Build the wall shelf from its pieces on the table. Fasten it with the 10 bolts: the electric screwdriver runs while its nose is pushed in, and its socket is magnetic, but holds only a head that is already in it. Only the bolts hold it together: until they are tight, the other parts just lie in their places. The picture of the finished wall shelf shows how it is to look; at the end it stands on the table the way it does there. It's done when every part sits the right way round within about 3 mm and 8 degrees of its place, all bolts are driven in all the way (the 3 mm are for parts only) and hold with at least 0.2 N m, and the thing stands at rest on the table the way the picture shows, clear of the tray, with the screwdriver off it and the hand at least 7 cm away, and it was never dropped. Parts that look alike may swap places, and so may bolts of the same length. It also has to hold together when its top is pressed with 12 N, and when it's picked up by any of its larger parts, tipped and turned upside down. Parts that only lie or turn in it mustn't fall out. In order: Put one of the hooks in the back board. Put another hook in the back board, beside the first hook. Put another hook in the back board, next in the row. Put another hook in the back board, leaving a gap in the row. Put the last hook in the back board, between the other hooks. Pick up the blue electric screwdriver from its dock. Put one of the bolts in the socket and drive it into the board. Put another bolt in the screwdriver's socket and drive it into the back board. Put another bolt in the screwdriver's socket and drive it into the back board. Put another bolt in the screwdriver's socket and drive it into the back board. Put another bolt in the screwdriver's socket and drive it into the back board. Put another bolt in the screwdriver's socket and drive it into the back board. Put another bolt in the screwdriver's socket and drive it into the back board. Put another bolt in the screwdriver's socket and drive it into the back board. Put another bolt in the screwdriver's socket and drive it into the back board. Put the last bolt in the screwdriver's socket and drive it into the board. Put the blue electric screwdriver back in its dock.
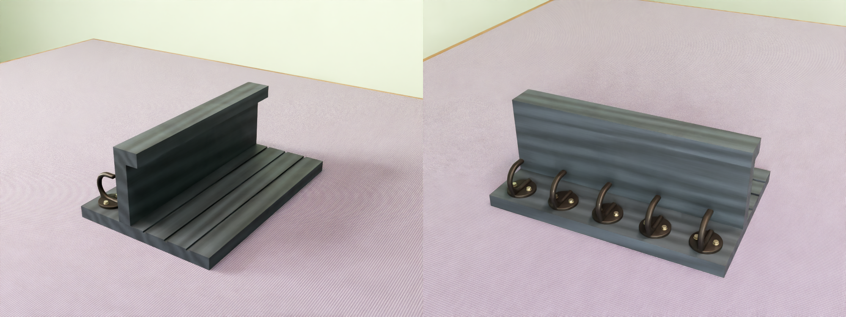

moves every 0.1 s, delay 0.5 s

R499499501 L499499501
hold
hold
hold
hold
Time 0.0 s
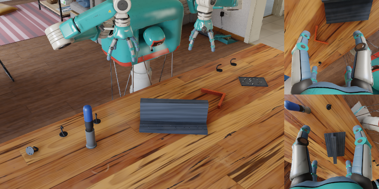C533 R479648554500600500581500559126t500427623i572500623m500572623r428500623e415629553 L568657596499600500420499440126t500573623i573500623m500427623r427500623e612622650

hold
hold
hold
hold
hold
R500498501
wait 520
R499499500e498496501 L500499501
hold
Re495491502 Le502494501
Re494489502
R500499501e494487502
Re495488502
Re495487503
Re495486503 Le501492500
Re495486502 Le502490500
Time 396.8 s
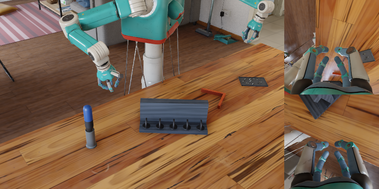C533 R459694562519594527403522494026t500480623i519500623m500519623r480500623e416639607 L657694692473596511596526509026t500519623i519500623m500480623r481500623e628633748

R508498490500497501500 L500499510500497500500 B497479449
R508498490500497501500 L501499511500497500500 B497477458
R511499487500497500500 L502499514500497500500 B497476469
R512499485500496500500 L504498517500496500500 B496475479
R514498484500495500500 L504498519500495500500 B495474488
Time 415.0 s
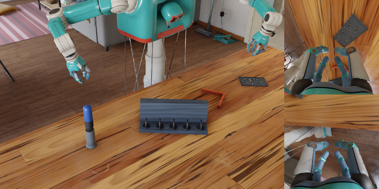C533 R427694580526594522404521520026t500480623i519500623m500519623r480500623e393641637 L652694652477596518595526483026t500519623i519500623m500480623r481500623e652633713

hold
hold
hold
hold
hold
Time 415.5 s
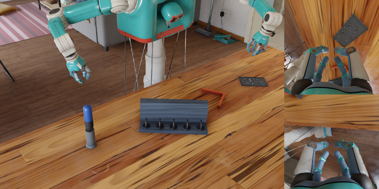C533 R427694580526594522404521520026t500480623i519500623m500519623r480500623e393641637 L652694652477596518595526483026t500519623i519500623m500480623r481500623e652633713

hold
hold
hold
hold
hold
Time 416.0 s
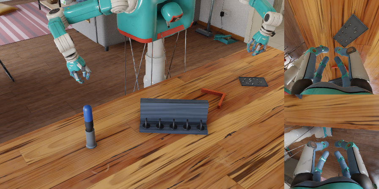C533 R427694580526594522404521520026t500480623i519500623m500519623r480500623e393641637 L652694652477596518595526483026t500519623i519500623m500480623r481500623e652633713

hold
hold
hold
hold
hold
hold
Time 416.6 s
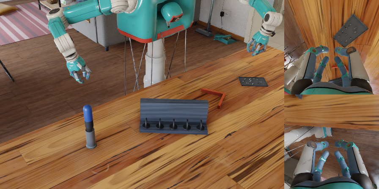C533 R427694580526594522404521520026t500480623i519500623m500519623r480500623e393641637 L652694652477596518595526483026t500519623i519500623m500480623r481500623e652633713

hold
hold
hold
hold
hold
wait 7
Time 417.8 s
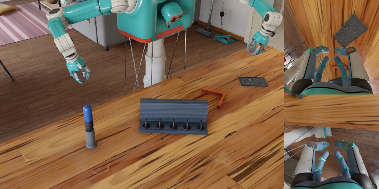C533 R427694580526594522404521520026t500480623i519500623m500519623r480500623e393641637 L652694652477596518595526483026t500519623i519500623m500480623r481500623e652633713

hold
hold
hold
hold
hold
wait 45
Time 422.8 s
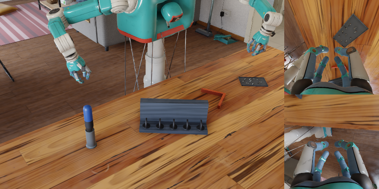C533 R427694580526594522404521520026t500480623i519500623m500519623r480500623e393641637 L652694652477596518595526483026t500519623i519500623m500480623r481500623e652633713

hold
hold
hold
hold
hold
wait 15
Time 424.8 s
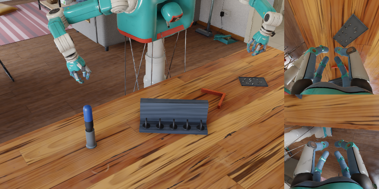C533 R427694580526594522404521520026t500480623i519500623m500519623r480500623e393641637 L652694652477596518595526483026t500519623i519500623m500480623r481500623e652633713

hold
hold
hold
hold
hold
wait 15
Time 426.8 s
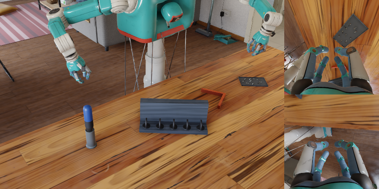C533 R427694580526594522404521520026t500480623i519500623m500519623r480500623e393641637 L652694652477596518595526483026t500519623i519500623m500480623r481500623e652633713

hold
hold
hold
hold
hold
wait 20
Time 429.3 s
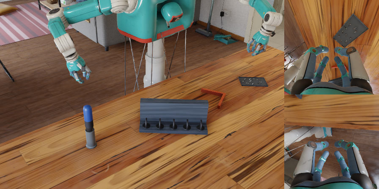C533 R427694580526594522404521520026t500480623i519500623m500519623r480500623e393641637 L652694652477596518595526483026t500519623i519500623m500480623r481500623e652633713

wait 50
R500498500
R501496494499498500500
R503493485497496501500
R505490476496494502500
R507487468495492502500
R508485463494490502500
R509485460494490503500t500496501i504500500m500504501r496500500
R509483459494490503500t500488501i513500500m500513501r488500500
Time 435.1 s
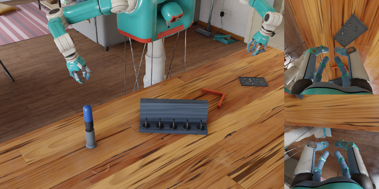C533 R428693578525594521404521517026t500480623i519500623m500519623r480500623e393641636 L652694653477596518595526483026t500519623i519500623m500480623r481500623e652633713

R508480457493489503500t500480500i520500500m500520500r480500500
R508480456493489503500t500479500i522500500m500521500r479500500
R509481456494489503500
R510483457495489504500
R511486458495489504500
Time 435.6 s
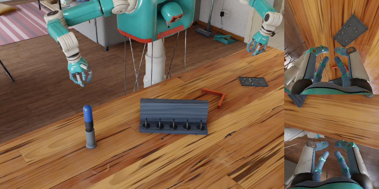C533 R432686558517597515402518499029t500478623i521500623m500521623r478500623e395638619 L652694652477596518595526483026t500519623i519500623m500480623r481500623e652633713

R511492458494489504500
R510497458494489504500r499500500
R508500461495490503500
R507501465496491503500m500501500
R505505477497494502500
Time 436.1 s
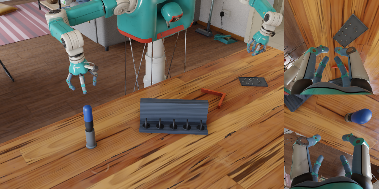C533 R437677534508599508403510477074t500455623i544500623m500543623r457500623e403630598 L652694652477596518595526483026t500519623i519500623m500480623r481500623e652633713

R503509490
R500507498499499500500
hold
R500499501
hold
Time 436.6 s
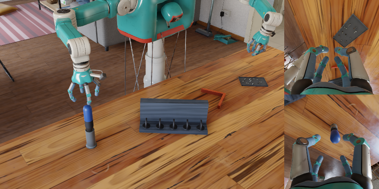C533 R442677512501600501409501458076t500455623i545500623m500544623r456500623e415624581 L652694652477596518595526483026t500519623i519500623m500480623r481500623e652633713

hold
hold
hold
hold
hold
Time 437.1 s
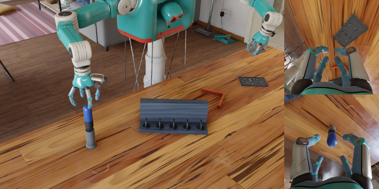C533 R442680511501600500410500457076t500455623i545500623m500545623r456500623e417626580 L652694652477596518595526483026t500519623i519500623m500480623r481500623e652633713

hold
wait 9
R500501500
R501509500
R501519499
R500528499
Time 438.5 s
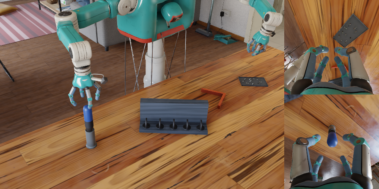C533 R442680511501600500410500457076t500455623i545500623m500545623r456500623e417626580 L652694652477596518595526483026t500519623i519500623m500480623r481500623e652633713

R500533499
R500534500
R501531500
R500524501
R500515501
R500506500
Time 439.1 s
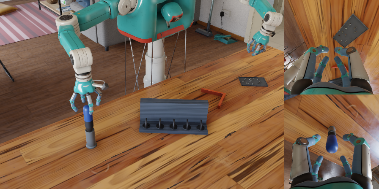C533 R443688511501600500410501457076t500455623i545500623m500545623r456500623e418631579 L652694652477596518595526483026t500519623i519500623m500480623r481500623e652633713

hold
hold
hold
hold
hold
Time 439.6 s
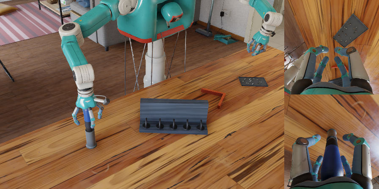C533 R443704510501600500410501457076t500455623i545500623m500545623r456500623e421640579 L652694652477596518595526483026t500519623i519500623m500480623r481500623e652633713

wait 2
R499500500
R498501500
R499501500
R499501501
R499501501
R499502501t500505500i495500500m500495500r505500500
R499499500
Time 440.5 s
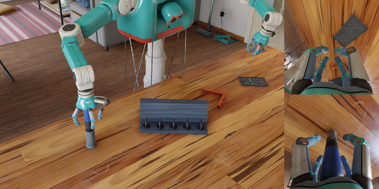C533 R443705510501600500410500457076t500455623i545500623m500545623r456500623e421640579 L652694652477596518595526483026t500519623i519500623m500480623r481500623e652633713

Rt500505500i495500500m500495500r505500500
Rt500505500i495500500m500495500r505500500
R500499501t500505500i495500500m500495500r505500500
Rt500506500i495500500m500495500r505500500
Rt500506500i494500500m500494500r505500500
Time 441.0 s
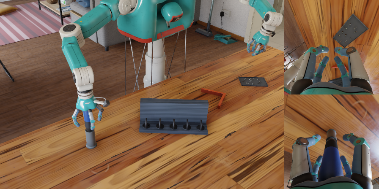C533 R443705510501600499410500457075t500456624i544500623m500544623r456500623e421641579 L652694653477596518595526483026t500519623i519500623m500480623r481500623e652633713

Rt500506500i494500500m500494500r505500500
Rt500506500i494500500m500494500r505500500
Rt500506500i494500500m500494500r505500500
Rt500506500i494500500m500494500r505500500
Rt500506500i494500500m500494500r505500500
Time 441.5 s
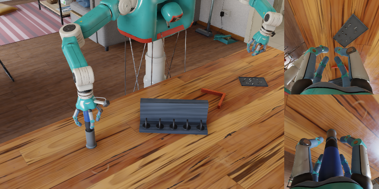C533 R443705510501600499410500457059t500464624i537500624m500536624r464500623e421641579 L652694652477596518595526483026t500519623i519500623m500480623r481500623e652633713

Rt500506500i494500500m500494500r505500500
Rt500506500i494500500m500494500r505500500
Rt500501500i494500500m500494500r505500500
Rt500500499i494500500m500499500r505500500
Rt500507497i493500497m500493497r506500498
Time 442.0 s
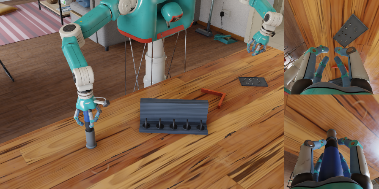C533 R443705510501600500410500457041t500474624i528500624m500528624r471500623e421641579 L652694652477596518595526483026t500519623i519500623m500480623r481500623e652633713

Rt500521490i476500486m500474486r524500487
Rt500531481i462500471m500461471r538500473
Rt500534475i458500463m500457463r542500465
Rt500534476i458500464m500457464r541500466
Ri459500465r541500467
Rt500533477
